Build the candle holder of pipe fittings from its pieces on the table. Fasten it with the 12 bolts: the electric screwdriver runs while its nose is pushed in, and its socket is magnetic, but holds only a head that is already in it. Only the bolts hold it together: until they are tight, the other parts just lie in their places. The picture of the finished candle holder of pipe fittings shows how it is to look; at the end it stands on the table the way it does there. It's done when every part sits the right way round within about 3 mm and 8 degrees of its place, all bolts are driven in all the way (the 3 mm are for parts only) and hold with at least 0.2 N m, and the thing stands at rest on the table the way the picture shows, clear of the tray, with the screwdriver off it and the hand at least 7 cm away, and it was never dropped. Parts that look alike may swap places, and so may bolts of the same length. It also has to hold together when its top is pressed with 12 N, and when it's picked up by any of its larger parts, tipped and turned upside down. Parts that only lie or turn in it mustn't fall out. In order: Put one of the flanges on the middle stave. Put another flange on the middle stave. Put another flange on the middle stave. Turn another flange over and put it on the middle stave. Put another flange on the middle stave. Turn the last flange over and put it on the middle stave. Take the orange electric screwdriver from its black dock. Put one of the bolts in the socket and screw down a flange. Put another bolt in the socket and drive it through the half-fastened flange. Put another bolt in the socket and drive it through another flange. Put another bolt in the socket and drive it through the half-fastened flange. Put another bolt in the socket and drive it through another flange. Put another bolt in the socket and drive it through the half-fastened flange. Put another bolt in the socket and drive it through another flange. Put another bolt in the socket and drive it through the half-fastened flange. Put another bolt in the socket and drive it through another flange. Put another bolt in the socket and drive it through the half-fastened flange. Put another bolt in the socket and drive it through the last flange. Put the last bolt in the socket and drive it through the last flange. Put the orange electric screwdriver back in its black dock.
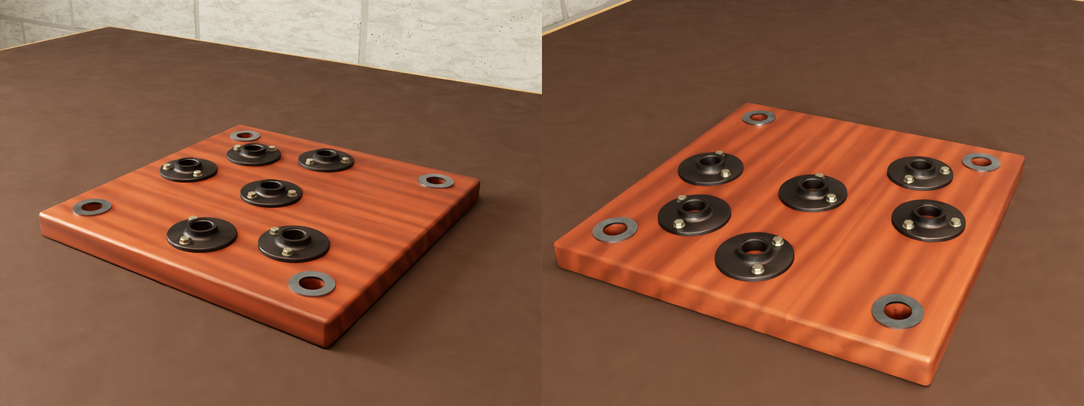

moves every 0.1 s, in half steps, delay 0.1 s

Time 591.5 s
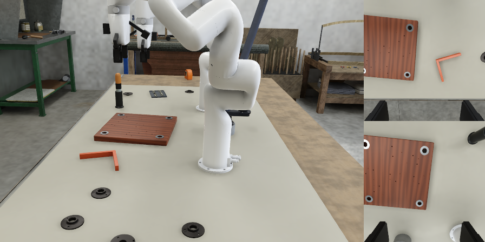C520 R456570638499600500503500600089e542505701 L442556555500600500497500400089e517514483

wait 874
R500502504500502500460 L498502496500498500460
R502504514500504500460 L492506487500496500460
R500510530500508500460 L484512472500492500460
R499518553500514500460 L474522455500488500500
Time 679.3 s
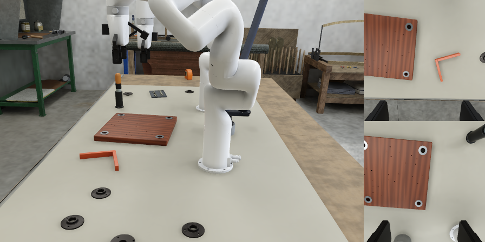C520 R456570640499600500505500600080e542505702 L441557553500600500499500400086e517514483

R499526573500520500467 L464532438500484500460
R499530587500524500500 L458538425500480500500
R500532599500526500500 L455542415500476500500e509512479
R502530598500526500500 L455542417500476500500
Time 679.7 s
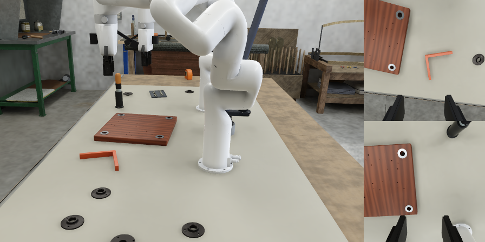C520 R456576657500600500521500598043e548507707 L433564539501600500513500401049e519516480

R504530598500528500500 L455544415500476500500
R504532598500528500500 L457542415500476502500
R506532598502528500500 L459542414500476502500
R510532599502530500500 L461544414500474502500e497508490
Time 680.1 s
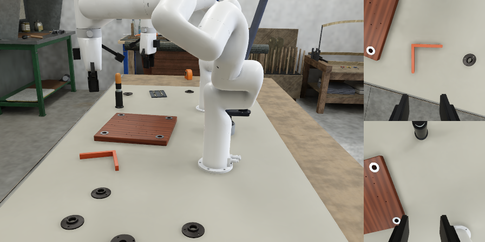C520 R457583679500600499541501591042e557511711 L423573520500600501531501405042e520518478

R512530599500528502500 L465546410498474500500
R514530599500528500500 L467548409498474500500
R518532598502530500500 L470548409500472502500
R522534592502528500500 L475548412500472502500
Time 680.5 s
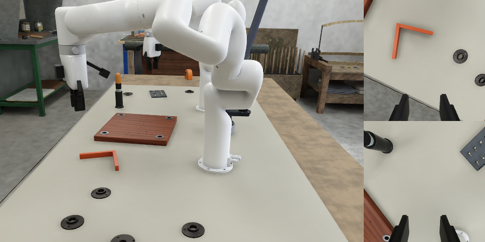C520 R460590701500600499560501580042e565513711 L415584500501600500549500413042e518519476

R526536594500528500500 L479548412498472502500
R530536595500530500500 L489550411498472500500
R534534595502530500500 L496550406500470502500
R540536592502530500500 L503552409500470502500
